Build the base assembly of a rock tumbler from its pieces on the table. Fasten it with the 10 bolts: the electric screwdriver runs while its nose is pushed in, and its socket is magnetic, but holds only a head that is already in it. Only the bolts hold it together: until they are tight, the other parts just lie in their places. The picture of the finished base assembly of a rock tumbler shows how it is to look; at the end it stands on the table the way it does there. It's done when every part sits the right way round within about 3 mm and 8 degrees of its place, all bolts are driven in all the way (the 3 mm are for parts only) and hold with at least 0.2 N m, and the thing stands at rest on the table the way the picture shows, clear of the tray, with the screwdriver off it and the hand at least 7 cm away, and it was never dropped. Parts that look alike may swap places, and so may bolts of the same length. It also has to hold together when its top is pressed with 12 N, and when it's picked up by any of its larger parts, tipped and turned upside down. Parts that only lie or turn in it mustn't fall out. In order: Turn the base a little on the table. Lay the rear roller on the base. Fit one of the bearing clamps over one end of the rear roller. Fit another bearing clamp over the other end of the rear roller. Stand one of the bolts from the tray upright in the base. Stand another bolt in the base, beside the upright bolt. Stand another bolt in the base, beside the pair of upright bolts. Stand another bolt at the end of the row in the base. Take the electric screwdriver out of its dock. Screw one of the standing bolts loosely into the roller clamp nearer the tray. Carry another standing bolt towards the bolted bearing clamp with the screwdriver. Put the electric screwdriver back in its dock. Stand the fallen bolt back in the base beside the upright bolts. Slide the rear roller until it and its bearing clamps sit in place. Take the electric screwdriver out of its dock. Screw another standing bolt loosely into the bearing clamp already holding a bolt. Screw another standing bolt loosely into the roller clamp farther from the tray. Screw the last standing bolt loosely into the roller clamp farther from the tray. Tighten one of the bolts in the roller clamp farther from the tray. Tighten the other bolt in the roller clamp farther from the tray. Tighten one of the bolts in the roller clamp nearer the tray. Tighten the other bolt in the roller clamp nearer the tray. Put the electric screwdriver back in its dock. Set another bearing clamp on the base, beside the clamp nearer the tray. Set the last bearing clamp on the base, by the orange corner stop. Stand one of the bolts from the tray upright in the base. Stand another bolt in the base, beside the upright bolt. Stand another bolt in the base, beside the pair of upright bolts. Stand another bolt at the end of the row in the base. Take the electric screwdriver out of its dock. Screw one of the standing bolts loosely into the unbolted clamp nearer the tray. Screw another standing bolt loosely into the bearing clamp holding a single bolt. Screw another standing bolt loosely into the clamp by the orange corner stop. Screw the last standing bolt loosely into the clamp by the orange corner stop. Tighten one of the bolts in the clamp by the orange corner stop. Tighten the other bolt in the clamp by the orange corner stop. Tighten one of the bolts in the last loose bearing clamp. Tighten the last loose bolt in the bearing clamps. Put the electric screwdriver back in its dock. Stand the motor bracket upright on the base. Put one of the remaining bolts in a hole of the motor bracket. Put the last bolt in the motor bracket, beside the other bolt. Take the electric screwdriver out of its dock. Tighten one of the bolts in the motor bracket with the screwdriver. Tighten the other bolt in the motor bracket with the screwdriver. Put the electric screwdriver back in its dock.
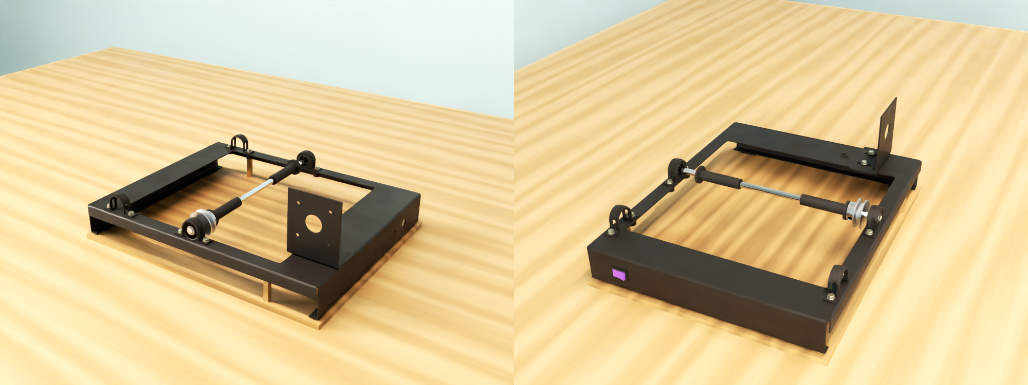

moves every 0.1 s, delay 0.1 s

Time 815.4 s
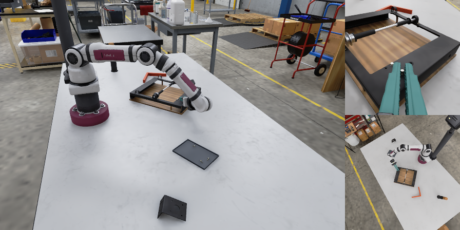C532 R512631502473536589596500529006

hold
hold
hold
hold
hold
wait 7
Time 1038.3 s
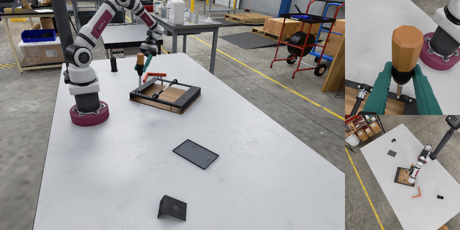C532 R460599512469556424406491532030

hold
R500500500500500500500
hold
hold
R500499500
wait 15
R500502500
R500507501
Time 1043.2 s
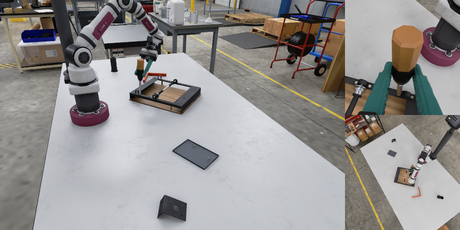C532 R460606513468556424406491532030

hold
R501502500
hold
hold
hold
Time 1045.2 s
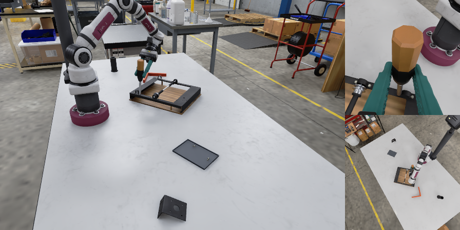C532 R460607513468556424406490532030

R501502499
hold
hold
hold
hold
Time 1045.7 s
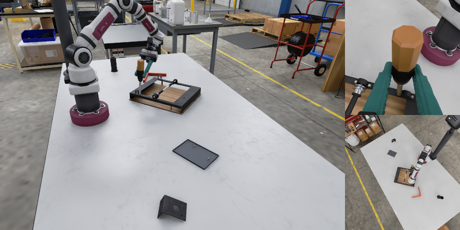C532 R460607513468556424406490532030

hold
hold
hold
hold
hold
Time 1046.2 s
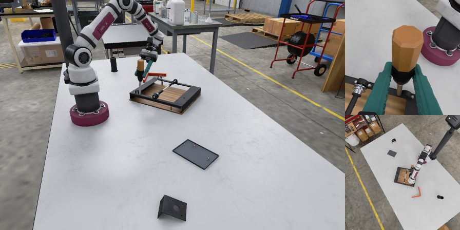C532 R460607513468556424406490532030

R500501500
R500498500
R500497500
R500497500
R502498499501500501500
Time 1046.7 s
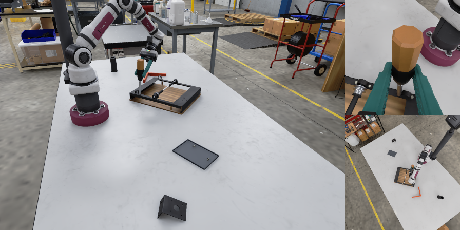C532 R460606513468556424406491532030

R506499497503500505500
R509500496504500508500
R509501495504500509500
R508501495505500508500
R508502496505500508500
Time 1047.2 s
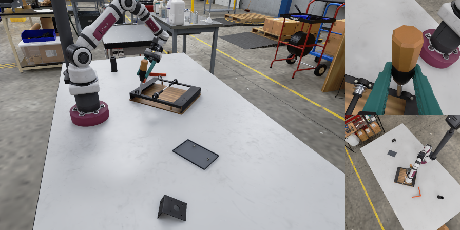C532 R463606511461557427408477532030

R508502496504499508500
R508502496504499509500
R507501496504500507500
R505497497
R503494499
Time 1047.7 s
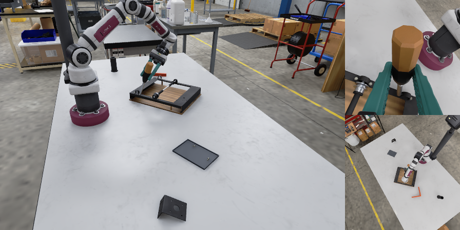C532 R467607509453556432412462529030

hold
hold
R499500500500500501500
hold
hold
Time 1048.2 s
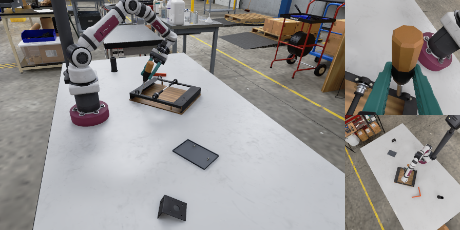C532 R467606509453556432412462529030

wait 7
R500497500
R500492500499500499500
R498487501498500497500
R494485504496500495500
R489486507495500492500
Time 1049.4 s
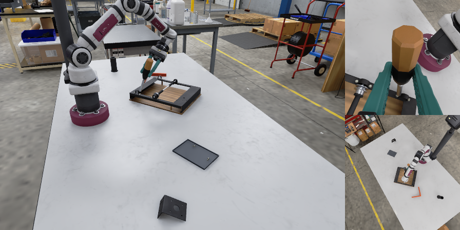C532 R467603509454557431411464529030

R483490509494501490500
R479492511493501488500
R478494512492500487500
R478496512492500487500
R479498511493500488500
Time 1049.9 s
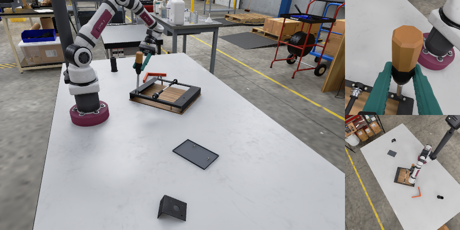C532 R457598514468556424406489532030

R480501510494500489500
R482503509495500490500
R487503507497500493500
R493501504499500496500
R498500501
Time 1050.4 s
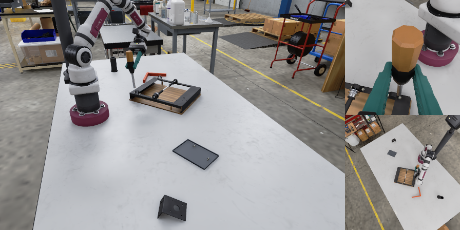C532 R448598519479554419405509531030

hold
hold
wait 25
R500501500
R500505500
R499509501
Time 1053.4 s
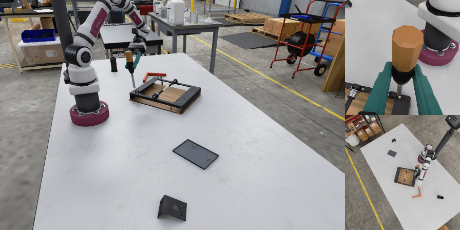C532 R448599519479554419406510531030

R499510501
R500508501
R500506500
R500504500
R500502500
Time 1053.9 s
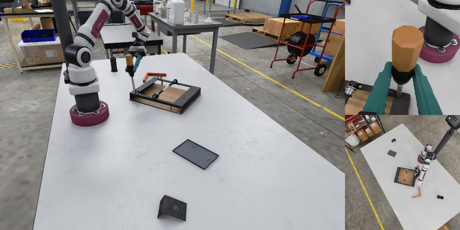C532 R448603519479554419406510531030

hold
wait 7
R500500500
R500501500
R500502500
R500503500
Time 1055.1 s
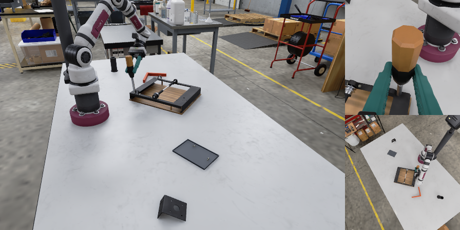C532 R448604519479554419405510531030

R500503501
R500503501
hold
hold
R500502500
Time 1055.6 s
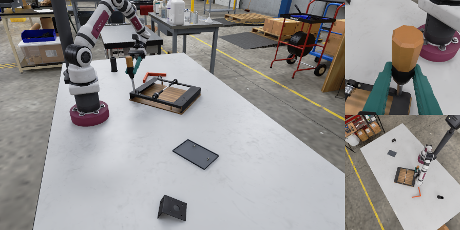C532 R448605519479554418406510531030

hold
hold
R500502500
hold
hold
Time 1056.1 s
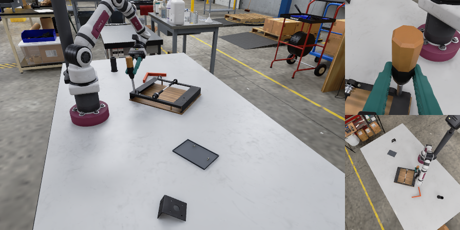C532 R448606519479554418406510531030

hold
R500502500
hold
R500502500
hold
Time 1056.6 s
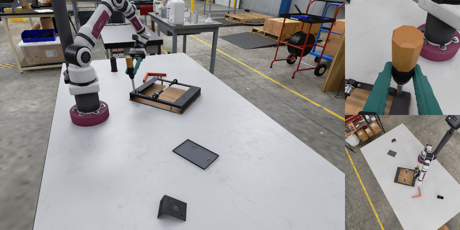C532 R448606519479554418406510531030

R500502500
hold
R500502500
hold
R500502500
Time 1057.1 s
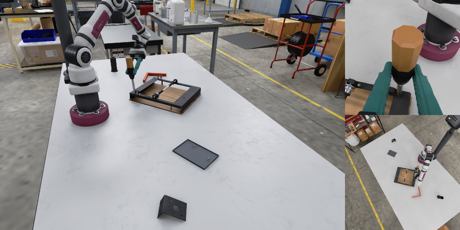C532 R448606519479554418406510531030

hold
R499503500
hold
R500502500500500501500
hold
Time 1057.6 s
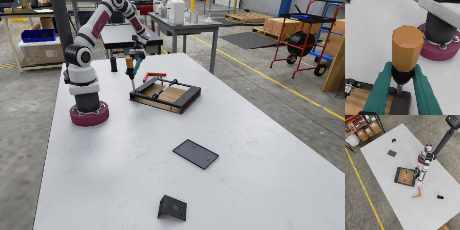C532 R448606519479554418405511531030

hold
hold
hold
R499503499
hold
hold
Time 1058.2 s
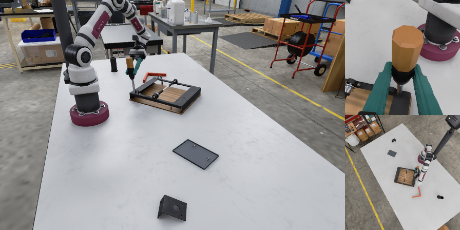C532 R448607519479553418405510531030

hold
hold
hold
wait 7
R500500500
R500498500
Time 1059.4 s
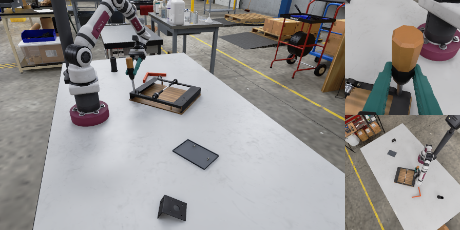C532 R448607519479554418405510531030

R500497499
R499498499
R497498501499500498500
R494499503497500495500
R492499504496500493500
